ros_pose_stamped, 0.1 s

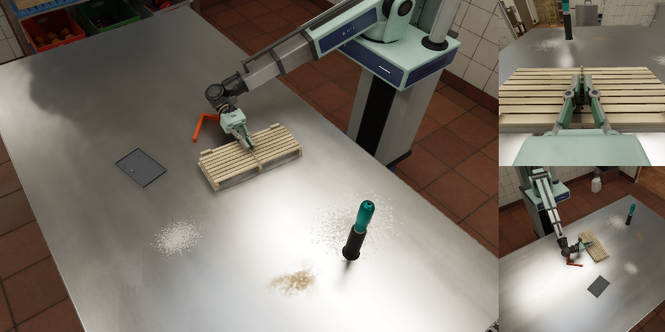R 679 80 58, 12 98 -15, 99 -11 3, 6. Base. Camera 1203 821 987, -38 -54 -75, -82 58 0
pose: {position: {x: 0.6793, y: 0.0798, z: 0.0578}, orientation: {x: -0.560, y: -0.513, z: -0.493, w: 0.424}}
gripper: {position: 0.0061}
base: {forward: 0.0000, left: 0.0000, turn_left: 0.000}

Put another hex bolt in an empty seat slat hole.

pose: {position: {x: 0.6793, y: 0.0797, z: 0.0571}, orientation: {x: -0.560, y: -0.513, z: -0.493, w: 0.424}}
gripper: {position: 0.0211}
